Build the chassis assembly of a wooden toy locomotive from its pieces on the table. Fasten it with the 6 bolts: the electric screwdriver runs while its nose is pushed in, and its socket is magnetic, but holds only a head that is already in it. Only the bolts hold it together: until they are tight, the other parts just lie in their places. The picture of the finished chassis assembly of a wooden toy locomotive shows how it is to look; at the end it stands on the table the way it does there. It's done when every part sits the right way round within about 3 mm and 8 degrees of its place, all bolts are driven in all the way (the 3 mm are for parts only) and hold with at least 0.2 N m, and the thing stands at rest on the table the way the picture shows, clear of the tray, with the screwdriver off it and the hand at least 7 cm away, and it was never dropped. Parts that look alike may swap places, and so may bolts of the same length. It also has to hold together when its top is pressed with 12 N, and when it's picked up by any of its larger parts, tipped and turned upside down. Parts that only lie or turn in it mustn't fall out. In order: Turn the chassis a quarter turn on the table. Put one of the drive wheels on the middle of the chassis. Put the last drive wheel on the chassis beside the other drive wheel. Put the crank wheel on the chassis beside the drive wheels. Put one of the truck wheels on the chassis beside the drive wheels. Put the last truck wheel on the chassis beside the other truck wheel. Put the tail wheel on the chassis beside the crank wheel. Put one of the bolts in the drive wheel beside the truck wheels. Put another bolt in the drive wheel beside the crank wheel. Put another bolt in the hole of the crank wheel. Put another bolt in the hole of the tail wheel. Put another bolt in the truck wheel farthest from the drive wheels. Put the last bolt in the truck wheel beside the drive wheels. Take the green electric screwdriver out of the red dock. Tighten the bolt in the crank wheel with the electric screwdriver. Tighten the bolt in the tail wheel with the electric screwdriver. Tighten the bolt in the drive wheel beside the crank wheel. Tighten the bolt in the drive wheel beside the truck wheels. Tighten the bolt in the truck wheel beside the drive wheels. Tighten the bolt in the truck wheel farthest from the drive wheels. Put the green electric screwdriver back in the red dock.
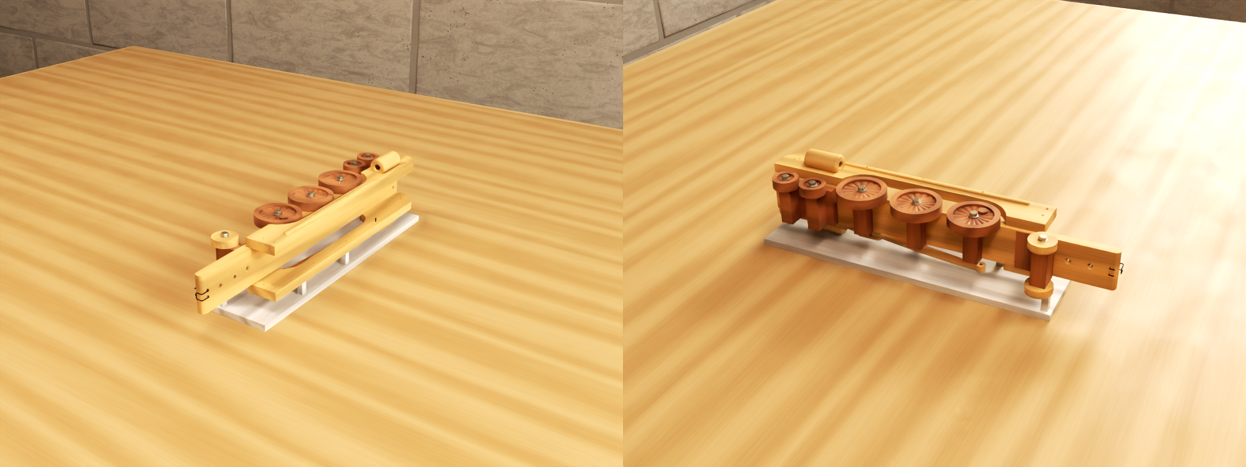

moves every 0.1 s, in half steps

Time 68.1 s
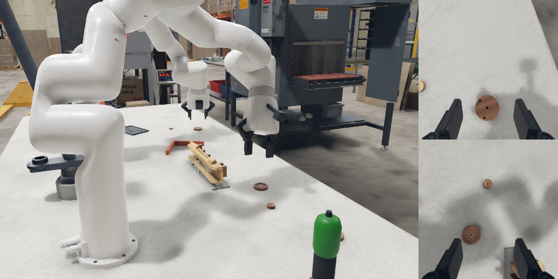C517 R536585484493589456411474463064e459490457 L487597656495587550599500512064e426483574

R507524500489558472500
R507524500490554473500
R507526498491546476500
R503528502493532482500e495528526
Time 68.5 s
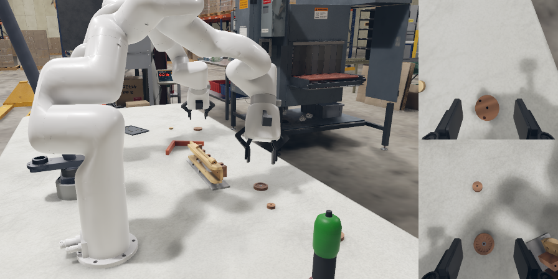C517 R538591484492587452400495508064e458496463 L487597656495587550599500512064e426483574

R503530500497518490500
R500528500498508496500
R500518500
R497514500
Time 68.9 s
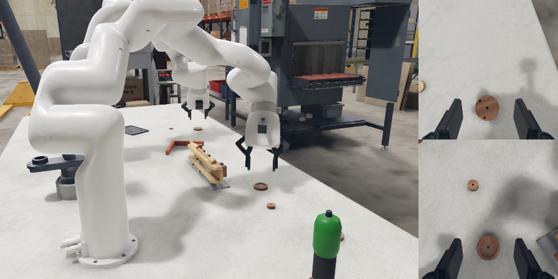C517 R538597484491586450401500517064e458500466 L487597656495587550599500512064e426483574

hold
hold
hold
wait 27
R500502500
